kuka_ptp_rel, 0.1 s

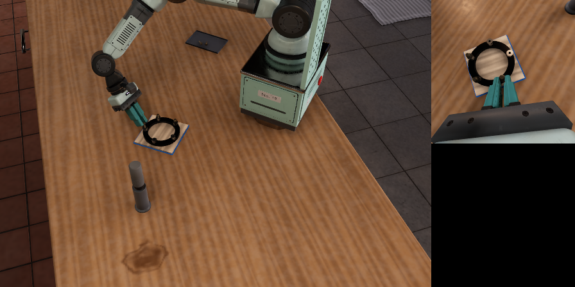R joints -10 79 44 72 -25 67 55, 368 308 813, -54 6 -84, 10 100 0, 11. Camera -339 1163 1928, 30 -59 -75, -89 -45 0

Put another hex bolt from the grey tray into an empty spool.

PTP_REL {A1 -0.11, A2 0.21, A3 -0.06, A4 -0.35, A5 -0.01, A6 0.08, A7 -0.12}
GRIP(0.1)
